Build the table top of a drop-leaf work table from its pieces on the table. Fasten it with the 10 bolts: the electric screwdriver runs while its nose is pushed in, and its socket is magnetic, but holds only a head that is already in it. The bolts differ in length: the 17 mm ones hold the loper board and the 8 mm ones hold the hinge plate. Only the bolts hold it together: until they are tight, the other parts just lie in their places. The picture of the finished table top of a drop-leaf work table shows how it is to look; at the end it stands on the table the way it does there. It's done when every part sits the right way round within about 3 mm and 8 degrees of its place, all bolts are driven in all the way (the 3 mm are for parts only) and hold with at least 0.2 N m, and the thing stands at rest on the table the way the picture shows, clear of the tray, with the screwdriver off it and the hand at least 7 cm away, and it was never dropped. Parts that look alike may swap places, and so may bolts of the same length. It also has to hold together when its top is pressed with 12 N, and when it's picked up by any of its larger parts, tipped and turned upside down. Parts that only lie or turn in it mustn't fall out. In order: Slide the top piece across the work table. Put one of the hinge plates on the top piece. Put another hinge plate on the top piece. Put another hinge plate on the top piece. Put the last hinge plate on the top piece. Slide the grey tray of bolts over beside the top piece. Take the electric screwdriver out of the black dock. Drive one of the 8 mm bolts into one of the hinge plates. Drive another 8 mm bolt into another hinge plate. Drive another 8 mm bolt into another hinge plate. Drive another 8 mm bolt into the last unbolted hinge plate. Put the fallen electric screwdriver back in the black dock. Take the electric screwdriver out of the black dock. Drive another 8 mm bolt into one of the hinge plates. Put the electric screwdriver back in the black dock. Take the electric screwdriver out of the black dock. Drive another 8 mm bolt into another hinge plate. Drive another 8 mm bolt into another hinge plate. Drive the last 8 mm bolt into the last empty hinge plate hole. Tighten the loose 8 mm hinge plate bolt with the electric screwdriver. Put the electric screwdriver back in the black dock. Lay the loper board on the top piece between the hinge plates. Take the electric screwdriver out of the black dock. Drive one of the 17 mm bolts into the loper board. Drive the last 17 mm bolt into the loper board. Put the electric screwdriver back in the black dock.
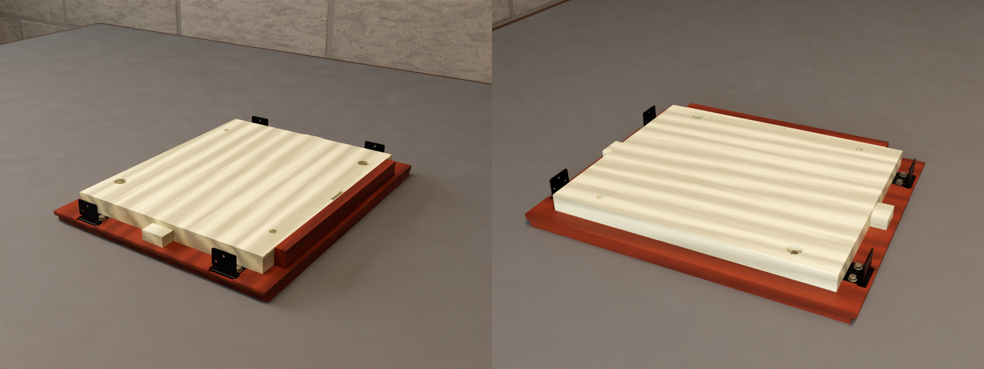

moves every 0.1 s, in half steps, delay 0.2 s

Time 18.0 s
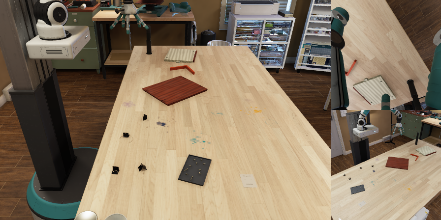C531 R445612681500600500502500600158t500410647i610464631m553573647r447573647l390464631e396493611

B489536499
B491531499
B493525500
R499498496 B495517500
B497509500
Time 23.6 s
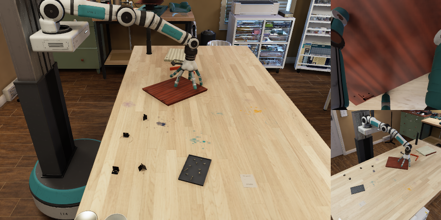C531 R533684630491599493579511561158t500410647i611464631m553573647r447573647l389464631e447579615

R475496474500512500500
R470498465500522500500
R465498456500530500500r500495502
R462498451500530500500m499497501
R462500448501528502500m499497501r501490503
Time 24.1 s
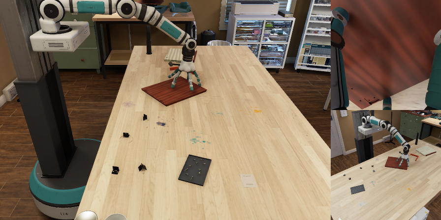C531 R529684626491599494584510553158t500410647i611464631m554575646r447579644l389464631e449567613

R461500449500526503500r501489504
R458500449500524503500r502487505
R456500453498524501500r502486505
R454500453500526503500r502484505
R452500454500526503500m500500501r502483505
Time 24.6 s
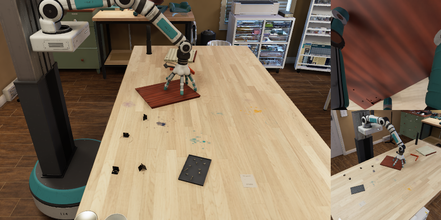C531 R520683613491600497594510533158t500410647i611464631m553573646r447580644l389464631e448554607

R452502457500526503500m500501500r501483505
R449502460500526503500r500483505
R446502462500526503500r500482505
R444502464501526504500r500482505
R441504466501526507500r501480506
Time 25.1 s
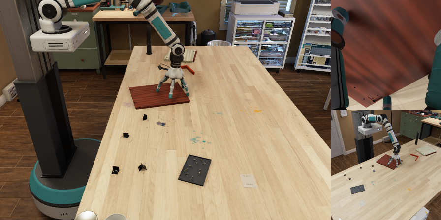C531 R510683602491600499599509512158t500410647i611464631m553573647r448576645l389464631e447544600

R450508470501522507500
R458510479502518506500m498496502
R474508485502512506500m498496502r504489504
R493502492
R503486497m497497501r504490503
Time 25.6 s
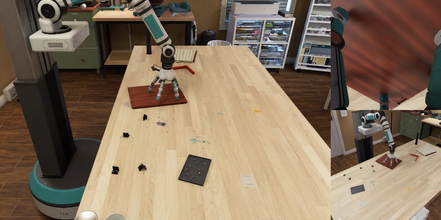C531 R499682595493600499600507495158t500410647i611464631m554575646r444570647l389464631e444536596

R503464497r503493502
R504436499m499500500r502502500
R500418500m501502499r500510497
R497432500r499511497
R499468498r498508497
